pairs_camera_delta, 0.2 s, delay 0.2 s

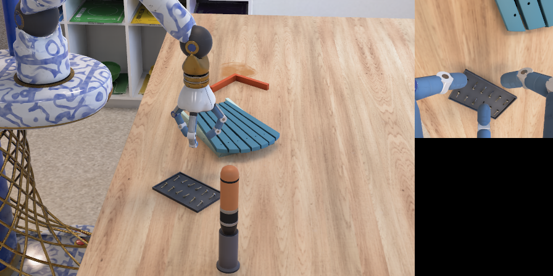R -25 3 1675, 0 87 49, 77 31 -56, 47, tips 0 -32 135, 28 16 134, -27 16 135. Base. Camera 903, 0 -88 -48

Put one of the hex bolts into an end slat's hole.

position x=-12 y=+39 z=-31 rotation rx=-0.3 ry=+25.5 rz=+14.1 grip=-25 thumb thumb_x=+0 thumb_y=+11 thumb_z=-2 index index_x=-14 index_y=-8 index_z=-2 middle middle_x=+13 middle_y=-7 middle_z=-2 | base forward=+0 left=+0 turn_left=+0.0
